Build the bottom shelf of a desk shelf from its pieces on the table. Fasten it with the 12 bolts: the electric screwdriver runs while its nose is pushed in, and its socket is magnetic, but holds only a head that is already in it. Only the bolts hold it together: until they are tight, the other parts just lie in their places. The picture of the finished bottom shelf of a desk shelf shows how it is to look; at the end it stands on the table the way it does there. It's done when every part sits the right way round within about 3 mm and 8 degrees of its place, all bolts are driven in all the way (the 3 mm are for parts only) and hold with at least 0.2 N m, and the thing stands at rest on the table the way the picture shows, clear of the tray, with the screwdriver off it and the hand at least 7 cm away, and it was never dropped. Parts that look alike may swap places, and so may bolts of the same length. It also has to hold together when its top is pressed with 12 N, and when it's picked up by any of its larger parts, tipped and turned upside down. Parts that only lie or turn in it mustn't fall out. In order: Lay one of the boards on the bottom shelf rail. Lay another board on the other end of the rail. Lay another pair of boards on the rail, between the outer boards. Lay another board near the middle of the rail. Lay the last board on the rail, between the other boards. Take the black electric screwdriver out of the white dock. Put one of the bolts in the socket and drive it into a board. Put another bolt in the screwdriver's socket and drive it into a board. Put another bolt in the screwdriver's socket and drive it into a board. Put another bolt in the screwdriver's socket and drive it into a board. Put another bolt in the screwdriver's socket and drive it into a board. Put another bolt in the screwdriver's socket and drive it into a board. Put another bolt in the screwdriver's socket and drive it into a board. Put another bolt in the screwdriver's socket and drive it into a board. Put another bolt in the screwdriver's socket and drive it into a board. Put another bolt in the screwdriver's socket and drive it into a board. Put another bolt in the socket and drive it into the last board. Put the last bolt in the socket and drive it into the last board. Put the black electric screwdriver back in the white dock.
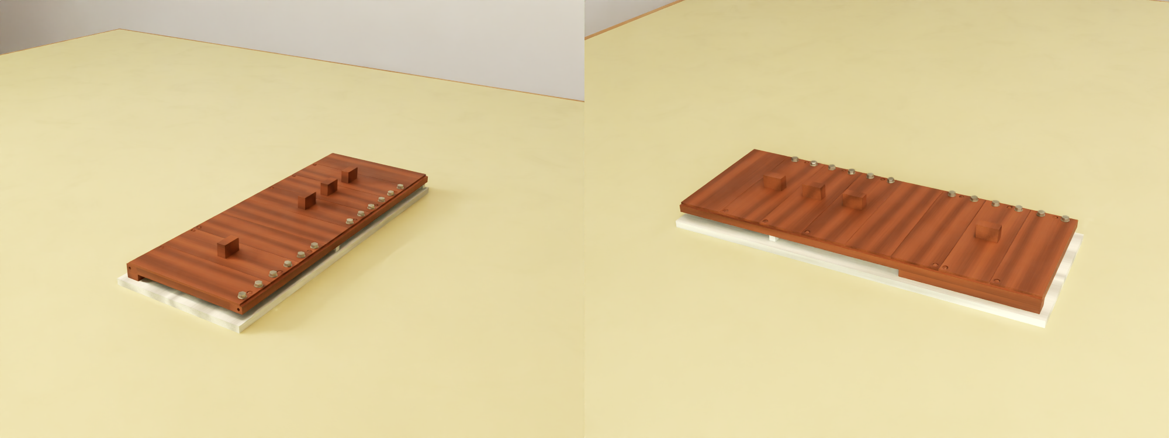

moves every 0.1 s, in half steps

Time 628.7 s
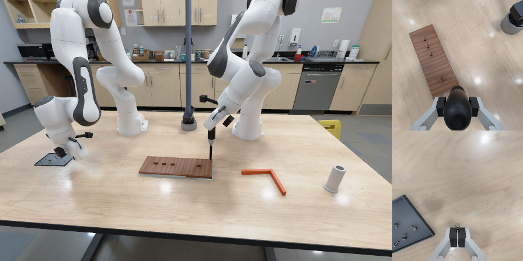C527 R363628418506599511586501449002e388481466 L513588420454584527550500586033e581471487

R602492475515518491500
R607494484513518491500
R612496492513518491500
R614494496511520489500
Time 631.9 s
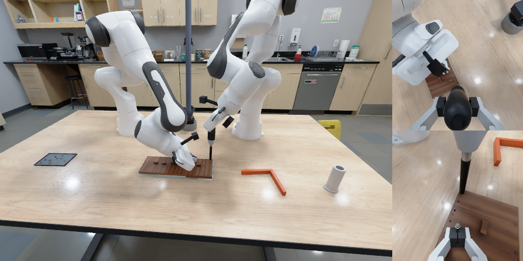C527 R496628417574564520526501403002e421496452 L513589420453584527550500586033e580471487

R500504500
hold
R498504500
R498506500
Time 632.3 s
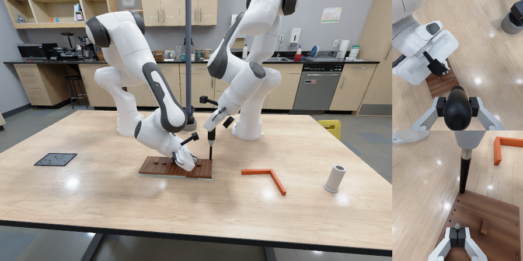C527 R496629417574564520526501403002e422497452 L513589420453584527550500586033e580471487

R500506500
R500506500 L500504500
hold
hold
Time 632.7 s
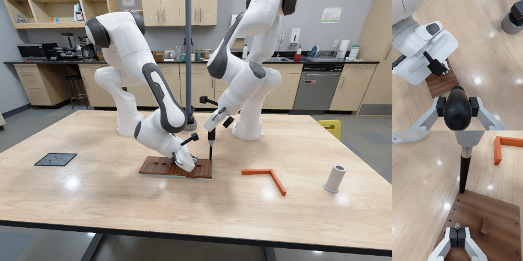C527 R496629417574564520526501403002e422497452 L513589420453584527550500586033e580471487

hold
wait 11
L500506502
hold
hold
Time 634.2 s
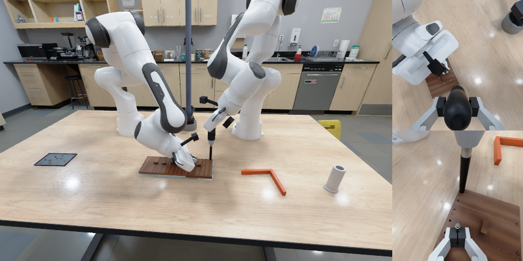C527 R496629417574564520526501403002e422497452 L513589420453584527550500586033e580471487

L498504500
hold
L500506500
hold
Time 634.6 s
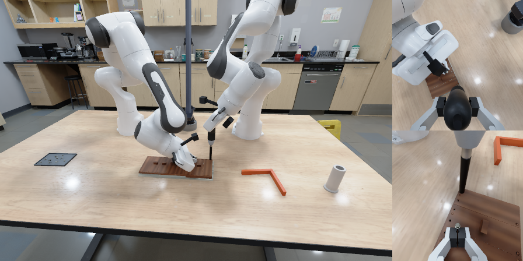C527 R496629417574564520526501403002e422497452 L513590420453584527550500586033e580471486

hold
L500506500
hold
L500506502
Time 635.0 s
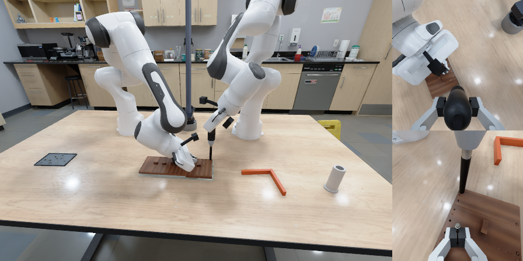C527 R496629417574564520526501403002e422497452 L513590420453584527550500586033e579471486

L500506502
hold
L500506500
hold
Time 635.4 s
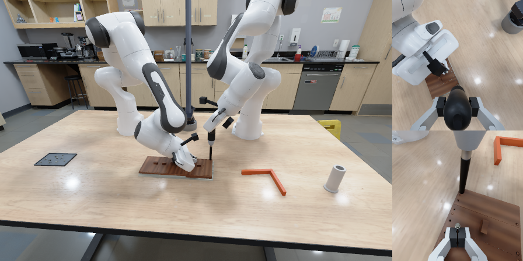C527 R496629417574564520526501403002e422497452 L513590420453584527550500587033e579471486

hold
L500508502
hold
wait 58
L502504500
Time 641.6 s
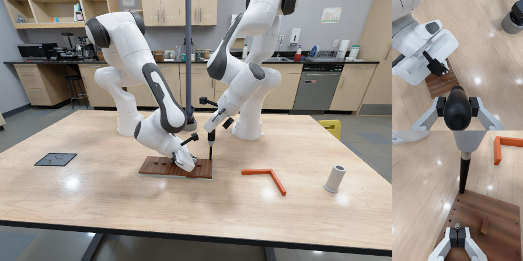C527 R496629417574564520526500403002e422497452 L513590420453584527550500586033e579471486

L502500500
L500494502
L500490502
L500484500
